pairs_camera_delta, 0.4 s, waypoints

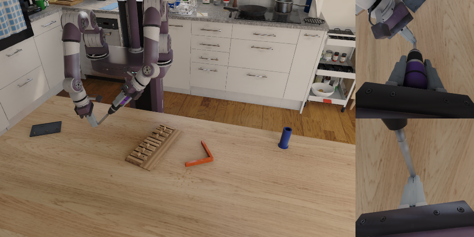R -404 26 1319, 25 77 58, 11 57 -81, 0. L -273 -71 1267, -70 63 35, 45 1 89, 36. Base. Camera 876, 0 -81 -58

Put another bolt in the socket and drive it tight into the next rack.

R: position x=+0 y=-1 z=+0 rotation rx=+0.0 ry=+0.1 rz=-0.1 | L: position x=+0 y=+0 z=-1 rotation rx=-1.2 ry=+1.0 rz=+0.9 grip=-10 | base forward=+0 left=+0 turn_left=+0.0
